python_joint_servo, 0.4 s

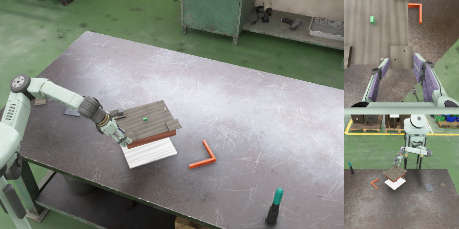R joints -26 105 72 126 93 80 -59, 590 -317 209, 35 -34 -87, -71 -71 -1, 58. Torso joints 616. Base. Camera -396 -983 1448, 66 29 -69, 39 -92 -1
arm.servo_j([-0.458, 1.830, 1.262, 2.193, 1.621, 1.396, -1.027])
arm.gripper.move(0.058)
torso.move(0.616)
base.move(0.000, 0.000, 0.000)

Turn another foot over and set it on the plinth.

arm.servo_j([-0.458, 1.826, 1.272, 2.197, 1.631, 1.391, -1.030])
arm.gripper.move(0.050)
